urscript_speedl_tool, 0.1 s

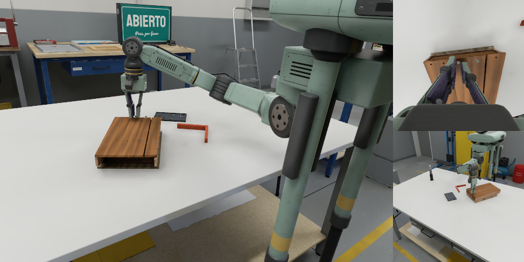R -218 371 995, -1 100 -1, 100 1 -4, 11. Base. Camera 460, 2 40 92, 100 -5 0

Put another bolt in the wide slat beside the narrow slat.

speedl(in_tool([0.050, 0.029, -0.039, 0.00, 0.00, 0.30]), a=5)
rq_move(232)
set_base([0.000, 0.000, 0.00])
